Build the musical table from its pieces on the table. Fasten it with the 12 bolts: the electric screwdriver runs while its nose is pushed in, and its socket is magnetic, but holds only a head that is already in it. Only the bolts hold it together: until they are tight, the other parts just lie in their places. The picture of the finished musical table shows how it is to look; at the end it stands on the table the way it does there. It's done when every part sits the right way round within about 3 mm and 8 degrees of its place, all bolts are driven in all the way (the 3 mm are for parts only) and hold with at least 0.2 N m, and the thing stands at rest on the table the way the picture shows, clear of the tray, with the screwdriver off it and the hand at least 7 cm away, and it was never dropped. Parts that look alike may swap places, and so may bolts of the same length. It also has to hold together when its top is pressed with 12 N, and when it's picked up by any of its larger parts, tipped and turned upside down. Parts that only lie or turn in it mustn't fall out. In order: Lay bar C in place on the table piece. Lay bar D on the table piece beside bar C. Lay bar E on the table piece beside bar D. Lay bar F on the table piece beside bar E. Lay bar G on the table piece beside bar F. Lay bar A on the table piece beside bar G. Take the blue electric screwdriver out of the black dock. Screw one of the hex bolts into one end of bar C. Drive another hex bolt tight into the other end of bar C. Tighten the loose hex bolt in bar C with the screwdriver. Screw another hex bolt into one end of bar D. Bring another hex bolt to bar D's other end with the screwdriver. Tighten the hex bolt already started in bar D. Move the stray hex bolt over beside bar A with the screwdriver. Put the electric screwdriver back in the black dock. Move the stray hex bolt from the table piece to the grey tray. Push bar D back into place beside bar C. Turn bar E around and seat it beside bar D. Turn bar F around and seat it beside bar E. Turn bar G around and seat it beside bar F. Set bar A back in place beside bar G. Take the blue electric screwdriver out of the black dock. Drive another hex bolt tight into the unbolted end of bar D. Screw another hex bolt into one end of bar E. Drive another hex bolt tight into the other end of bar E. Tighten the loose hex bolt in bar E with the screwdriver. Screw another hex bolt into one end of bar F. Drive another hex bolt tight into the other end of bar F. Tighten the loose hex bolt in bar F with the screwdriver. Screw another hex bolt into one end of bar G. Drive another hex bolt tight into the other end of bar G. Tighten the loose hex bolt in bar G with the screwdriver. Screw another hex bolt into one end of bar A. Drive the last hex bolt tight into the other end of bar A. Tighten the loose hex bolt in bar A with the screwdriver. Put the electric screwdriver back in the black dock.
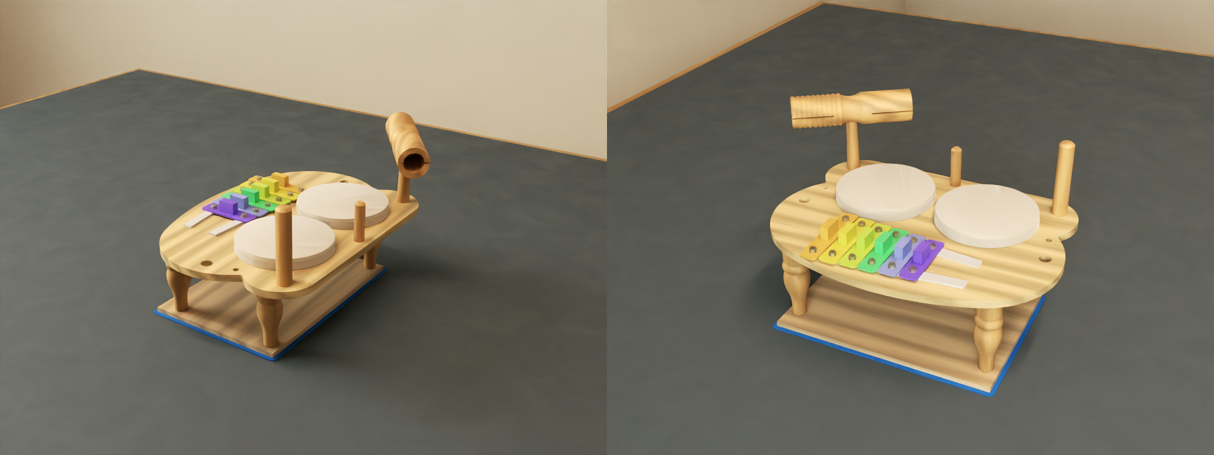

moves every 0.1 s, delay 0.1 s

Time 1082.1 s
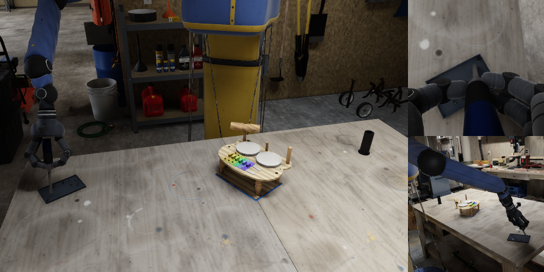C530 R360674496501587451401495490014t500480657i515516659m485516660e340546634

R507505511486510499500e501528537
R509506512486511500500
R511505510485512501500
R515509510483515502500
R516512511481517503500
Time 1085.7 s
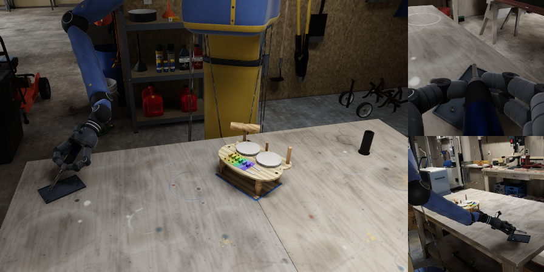C530 R368679502464549421408497540013t500480657i515516659m485516660e351577651

R486482496518484495500
R486483495519483496500
R486485493520482497500
R487485491521481498500
R489485489522482499500
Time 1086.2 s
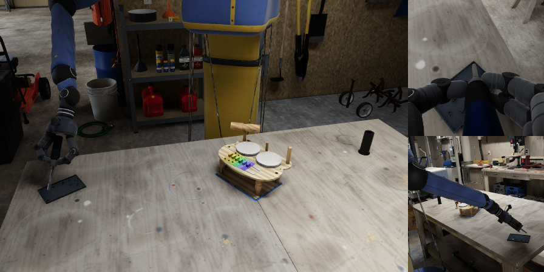C530 R361672499490574434401494508013t500480657i515516659m485516660e340557651

R491485486522482500500
R493486484522482502500
R495487481522481504500e514488432
R499488480522481506500
R502489481521482507500
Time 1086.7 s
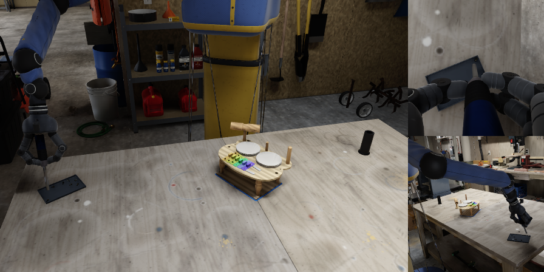C530 R357667492505594465404494472013t500480657i515516659m485516660e342549627

R506490481520482509500
R508492482519482511500
R507493484517482510500
R505494489511483508500e531490450
R501496493506485505500
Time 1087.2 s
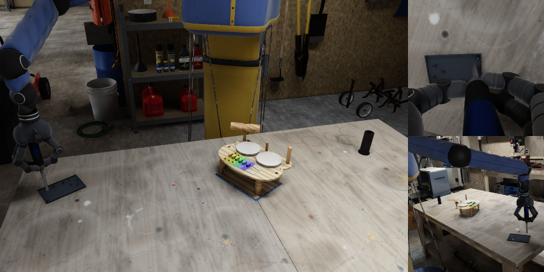C530 R359665483496600496420495440013t500480657i515516659m485516660e357543591

R498500496503490503500
R497502497501496501500
hold
R501498500500500501500
hold
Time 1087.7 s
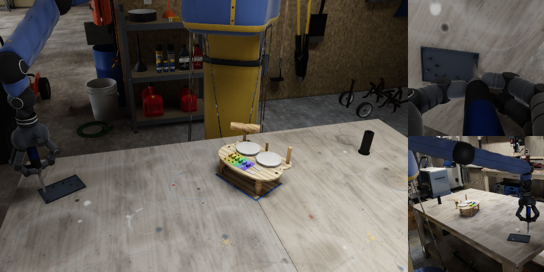C530 R357666481494600499429495430013t500480657i515516659m485516660e362541584

R502497500
hold
R501497501
hold
hold
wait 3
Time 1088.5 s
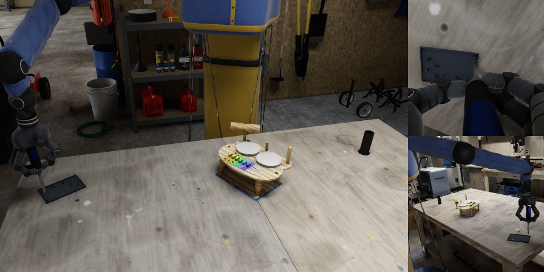C530 R357666481493600499429494430013t500480657i515516659m485516660e363541583

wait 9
R503499500
R504500499
R504501498
R503501498
R504502499t500516491
R504502500
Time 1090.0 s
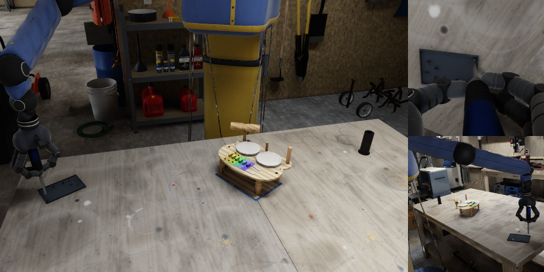C530 R358667480493600499429495430013t500480657i515516659m485516660e364542582

R503501500
R503501499
R503502499
R502502500
R502502501
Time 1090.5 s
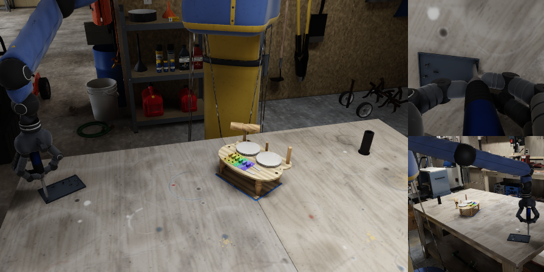C530 R359670479493600499429495430013t500480657i515516659m485516660e366543581

R502501501
R501500501
R501499501
R502499501
R502500500
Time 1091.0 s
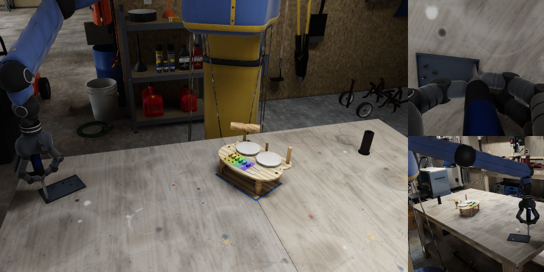C530 R359672479493600499429495430013t500480657i515516659m485516660e366544580

hold
R501499501
R501499501
R501497501
hold
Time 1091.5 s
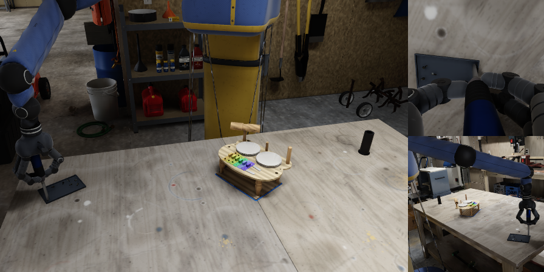C530 R359673478493600499429495430013t500480657i515516659m485516660e367545580

hold
hold
R502497501
hold
hold
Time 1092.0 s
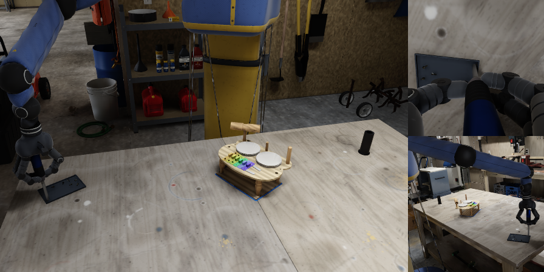C530 R360673478493600499429494430013t500480657i515516659m485516660e367545580

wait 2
R502499501
R502500502
R502500503
R502500505
R504500507499498500500
R505500507499496499500
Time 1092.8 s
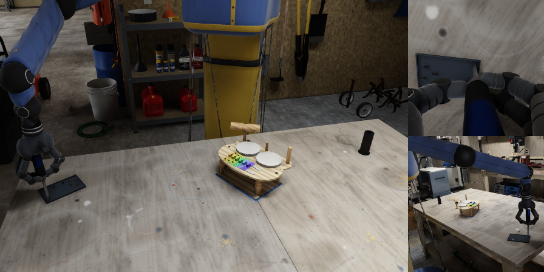C530 R360673480493600498429494429013t500480657i515516659m485515659e365545582

R504500503500496499500
R501499498
R500498496
R499498496m500488494
R499498497
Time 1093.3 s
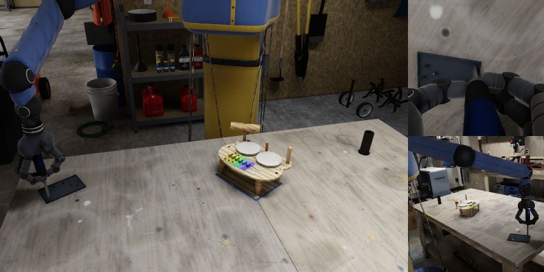C530 R360673479494600498432494427013t500480657i515516659m485515659e365545582

R499498498
R499498499
hold
hold
hold
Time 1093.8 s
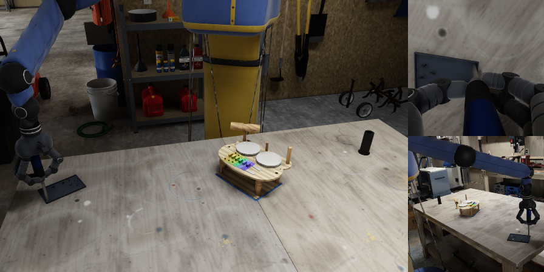C530 R360673478494600498432494427013t500480657i515516659m485515659e366545580

hold
hold
hold
R502494502499502500500
R503489503499506500500
R501488505498512499500
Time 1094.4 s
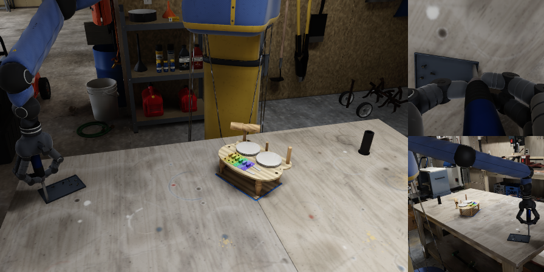C530 R360672478494600498431494428013t500480657i515516659m485515659e366545581

R500492508496517497500
R498497514492518494500
R497500518487518491500
R495501521483518490500e466512564
R498502521481517491500
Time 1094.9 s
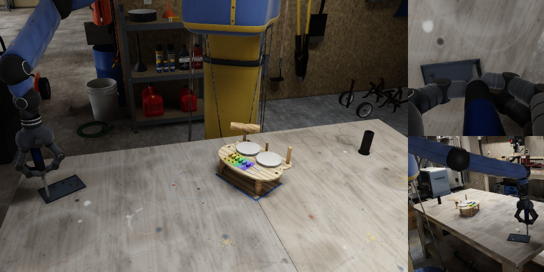C530 R359670483500599487413494452013t500480657i515516659m485515659e356547597

R501502520481517492500
R504504521481517493500
R506507521480518495500
R508509520479518496500
R510510519479517498500e495515551
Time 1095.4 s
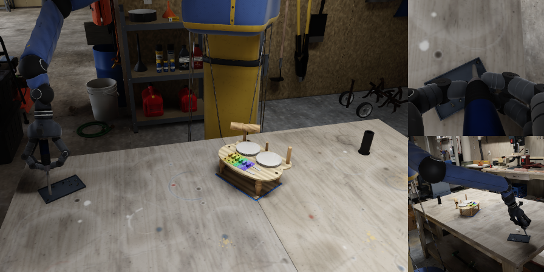C530 R360673493500587451401494489013t500480657i515516659m485515659e342556639

R511509518479517499500
R513510516479517501500
R515511515479518502500
R516511513480517503500e516535514
R515513511481516505500
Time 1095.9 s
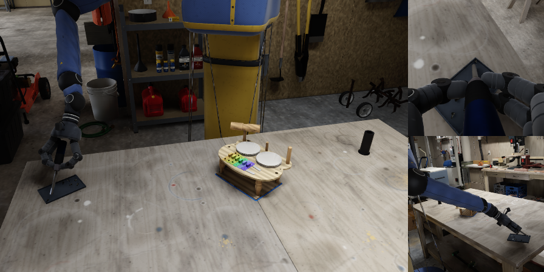C530 R364678500483567428402496520013t500480657i515516659m485515659e344565653

R515514509482515506500
R515515508484514506500
R514512504487513506500e530543486
R511509502491510505500
R506505500494506504500
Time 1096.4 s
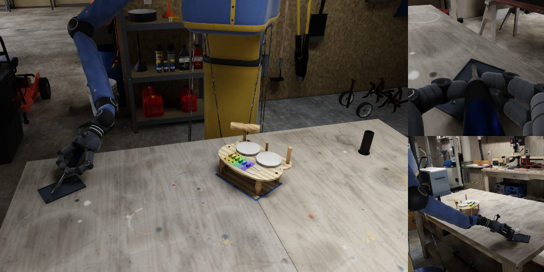C530 R371685504458543420411498546013t500480657i515516659m485515659e356586652

R503502501
hold
R502498501499501501500
hold
hold
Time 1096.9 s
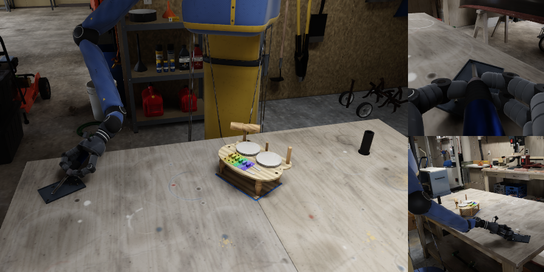C530 R372687504452537420414498551013t500480657i515516659m485515659e361592650

hold
hold
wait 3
R502497500501500500500
hold
R501498501
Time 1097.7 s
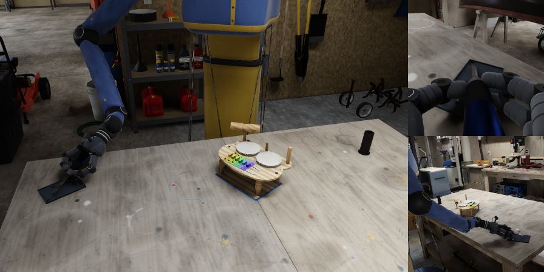C530 R372687504452537421414498551013t500480657i515516659m485515659e362592650

hold
hold
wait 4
R501495500
R500488500
R496480499502498499500
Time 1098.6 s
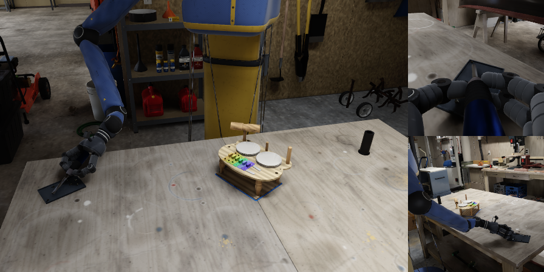C530 R372686504452537421414498551013t500480657i515516659m485515659e361592650

R491478498507492496500
R488479498512487495500e464449514
R486481498515485494500
R486482496517484494500
R486483495518483495500
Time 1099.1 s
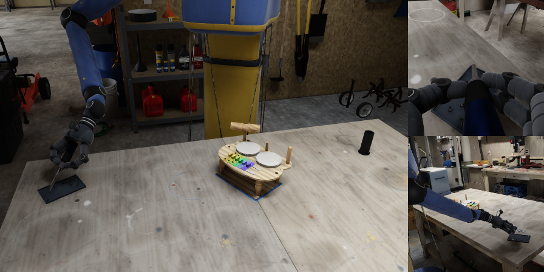C530 R366677502469554421406496534013t500481657i515516659m485515659e349574655

R485483493519482496500
R485483491521482497500
R487484489522482498500
R489485488522482500500e497479460
R490485487521482501500
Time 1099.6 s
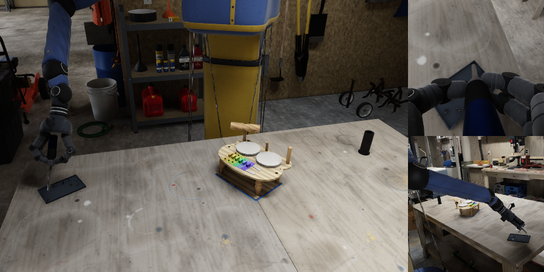C530 R360671497495579439400494500013t500481657i515516659m485515659e340556649

R492484483522481502500
R496487482522482504500
R500488480521482506500
R502490481520482508500e526487424
R504491482519482509500
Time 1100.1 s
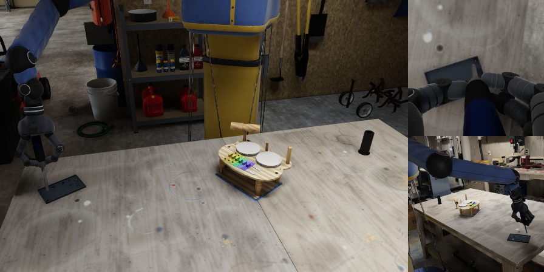C530 R357666489504596472407494464012t500481657i515516659m485515659e345549620

R506492483519482510500
R507492486516482510500
R505493489511483508500
R500497494506487505500
R498501496502492503500
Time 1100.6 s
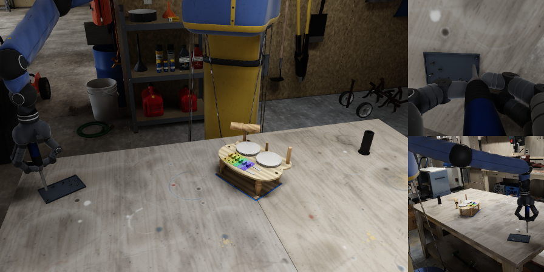C530 R358665481495600498426494433012t500481657i515516659m485515659e360543587

R497501498
R500500499500499501500
hold
hold
hold
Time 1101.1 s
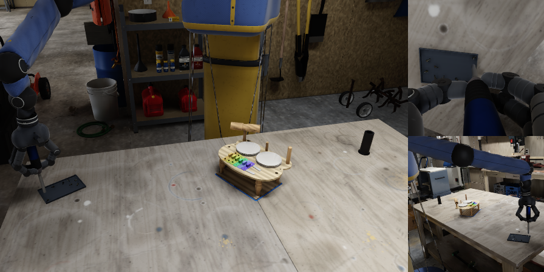C530 R357666480493600498428493431012t500481657i515516659m485515659e362543585

R501497501
hold
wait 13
R502498500
R503499499
R504501498
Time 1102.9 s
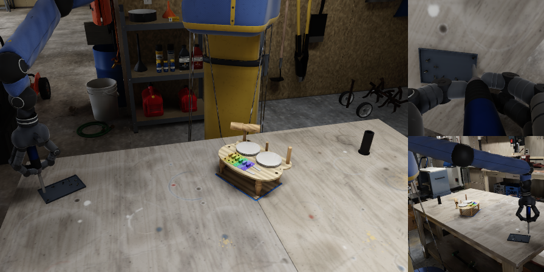C530 R357666480493600498428493431012t500481657i515516659m485515659e362543585

R504502498
R505502499
R504502499
R503502499
R503502499
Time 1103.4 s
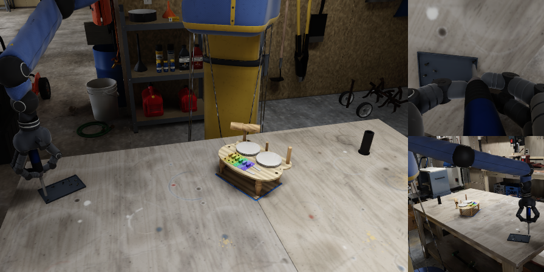C530 R359668479493600498428493431012t500481657i515516659m485515659e364544584

R504501500
R503501500
R502502501
R502503501
R502502501
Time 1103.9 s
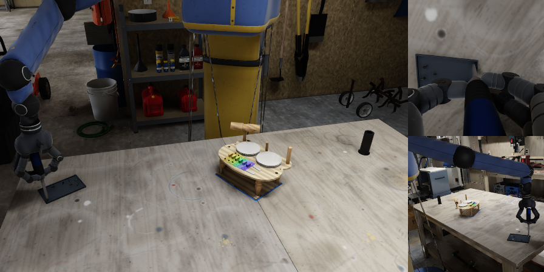C530 R359671478493600498428493431012t500481657i515516659m485515659e365546583

R501500501
R501499501
R501499501e504500495
R502499501
R501498501
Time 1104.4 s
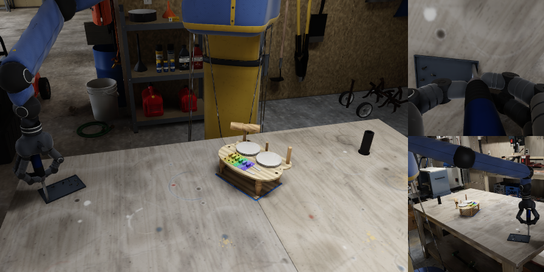C530 R359672478493600497428493431012t500481657i515516659m485515659e366546582

R501499501
R501500502
R501497501
hold
R501497501
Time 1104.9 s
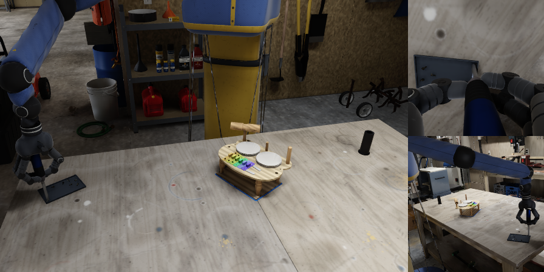C530 R359672478493600498428493431012t500481657i515516659m485515659e366546582

hold
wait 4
R501499501
R501500501
R501500502
R501499504
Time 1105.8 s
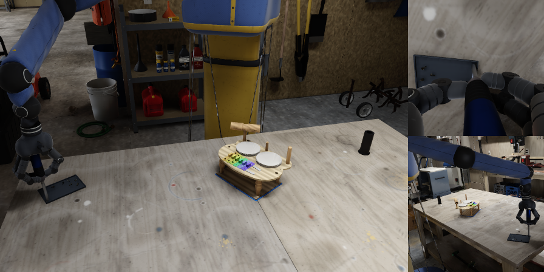C530 R359673478493600498428493431012t500481657i515516659m485515659e366546582

R503499506500501500500
R505500507499502499500
R506500504499502500500
R503499499500502500500
R502498494
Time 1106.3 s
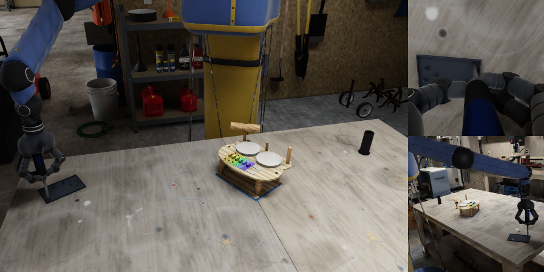C530 R360673480493600496426492433012t500481657i515516659m485515659e364547584

R500498494
R499498496
R499498498t500515492
hold
hold
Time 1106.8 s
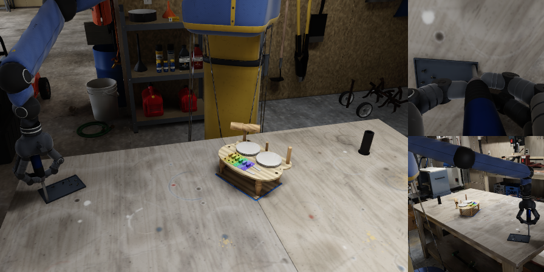C530 R360673478494600497426494433012t500481657i515516659m485515659e366547582

hold
hold
hold
hold
Rm500488495
R501494502499502500500
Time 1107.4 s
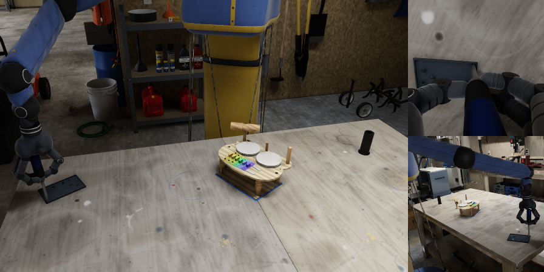C530 R360673477494600497426493433012t500481657i515516659m485515659e366547582

R502490503499506500500
R500491507496510498500
R498494512492513494500
R496497518488515492500
R496499520484516491500
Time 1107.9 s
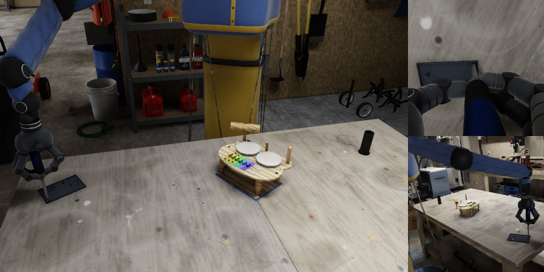C530 R359670480497600492417493445012t500481657i515516659m485515660e360548590

R497501520483517491500m500488494
R499501520482517492500e475512564
R503502519481517493500
R504504519481517494500
R507505518481516496500
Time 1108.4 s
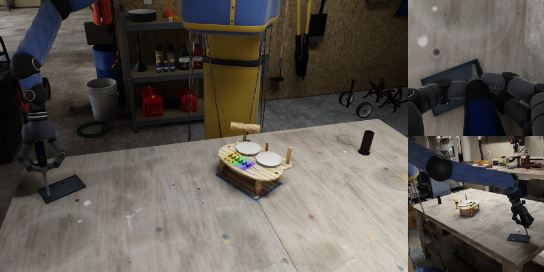C530 R358672489503593462403493476012t500481657i515516659m485515660e345553624

R509507518480516497500
R512508517480517498500e497515544
R513510517480517500500
R515511516480516501500
R515512515480517502500
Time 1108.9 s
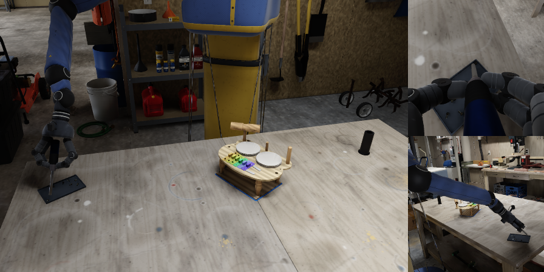C530 R362676497490575435401495509012t500481657i515515659m485515660e342561649

R516513512480517504500
R516514510481516505500e524543501
R515514509483515506500
R514512507485514506500
R512510505488512505500
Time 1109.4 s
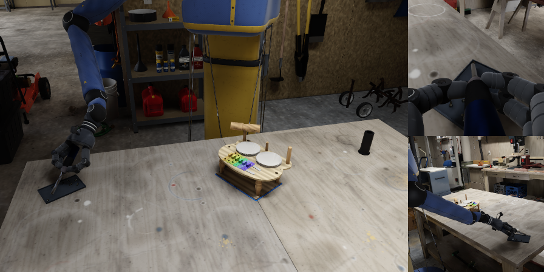C530 R369683502465550421408497539012t500481657i515515659m485515660e352580655

R510508503491509505500
R507505501495506504500
hold
R502499501499501501500
hold
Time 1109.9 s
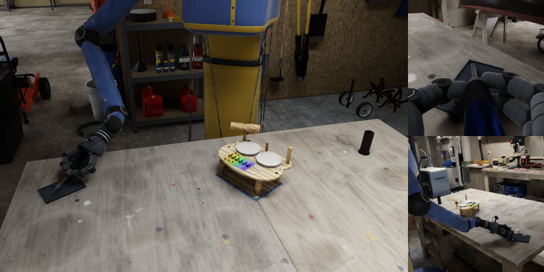C530 R372687504451537421414498551012t500481657i515515659m485515660e362594651

R501498501
R501497500
hold
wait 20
Rm500487493
R500499499
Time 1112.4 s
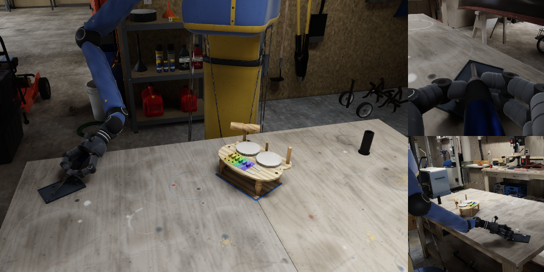C530 R372687504451536421414498552012t500481657i515515659m485515660e363594651

R499499497
R499499496
R498500496
R498500496e500498495
R499499496
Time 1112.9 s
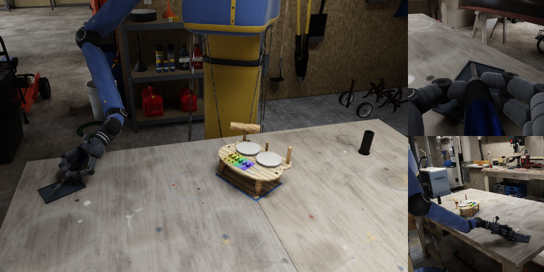C530 R371688502451536421414497552012t500481657i515515659m485515660e364595650

R500499497
R500500498
R500500499
hold
R502499500
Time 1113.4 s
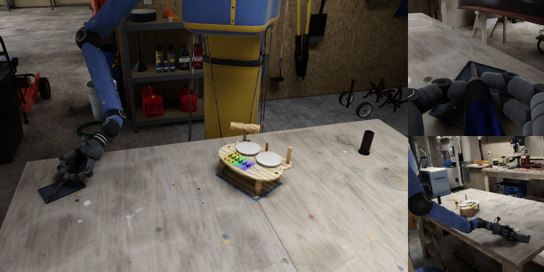C530 R370689500451536421414497552012t500481657i515515659m485515660e364595648

R502500500
R501500501
R501500501
R501500501
hold
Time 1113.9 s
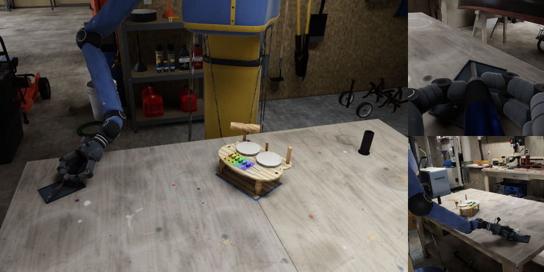C530 R370690500451536421414498552012t500481657i515515659m485515660e365596648

R501499501
R502500501
R502500501
R501500501
R501497501
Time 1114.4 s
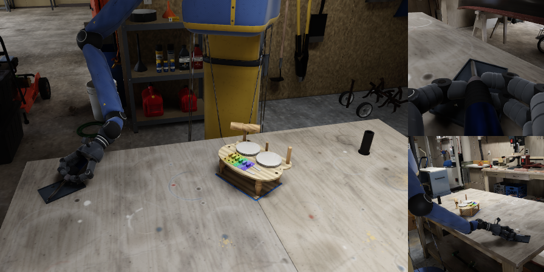C530 R370691500451536421414498552012t500481657i515515659m485515660e365596648

hold
Ri500486493
hold
R501498500
Rm500487492
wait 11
Ri500486494
R500499500
R499500499
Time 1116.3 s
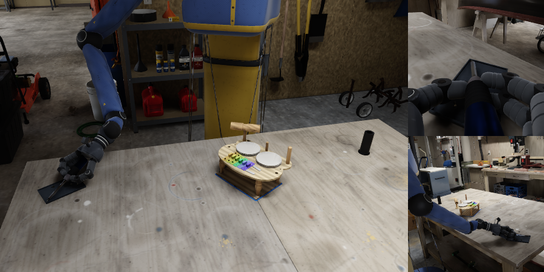C530 R370690500451536421414498552012t500481657i515515659m485515660e365596648

R499499499
R500499499
R499499498
R499498497
R500498497t500514493
